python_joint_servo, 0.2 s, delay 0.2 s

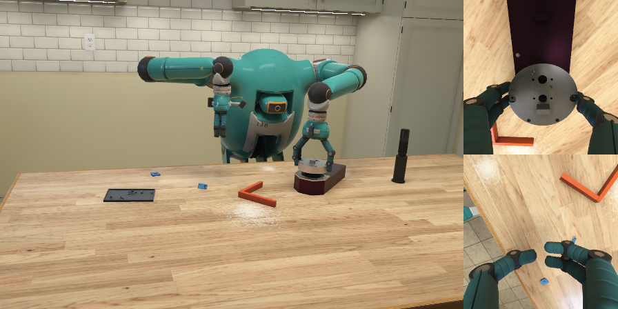R joints 85 88 -48 117 98 -95 70, 446 -301 152, 0 1 -100, 95 -31 -1, 10, tips 0 -14 130, 12 13 131, -12 13 131. L joints 118 26 -85 57 -81 84 95, 599 -22 90, 0 -1 -100, 77 64 0, 94, tips 0 59 146, 12 -52 147, -12 -52 147. Torso joints 391. Base. Camera 1914 -671 527, -92 26 -28, 26 97 4
right.servo_j([1.491, 1.528, -0.833, 2.042, 1.715, -1.656, 1.222])
right.gripper.move(0.010)
right.move_thumb(0.000, -0.014, 0.130)
right.move_index(0.012, 0.013, 0.131)
right.move_middle(-0.012, 0.013, 0.131)
left.servo_j([2.058, 0.452, -1.476, 0.991, -1.421, 1.459, 1.664])
left.gripper.move(0.094)
left.move_thumb(0.000, 0.059, 0.146)
left.move_index(0.012, -0.052, 0.147)
left.move_middle(-0.012, -0.052, 0.147)
torso.move(0.391)
base.move(0.000, 0.000, 0.000)

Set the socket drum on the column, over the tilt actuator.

right.gripper.move(0.011)
right.move_thumb(0.000, -0.015, 0.130)
left.servo_j([2.055, 0.450, -1.477, 0.988, -1.424, 1.454, 1.662])
left.gripper.move(0.079)
left.move_thumb(0.000, 0.047, 0.147)
left.move_index(0.012, -0.042, 0.147)
left.move_middle(-0.012, -0.042, 0.147)
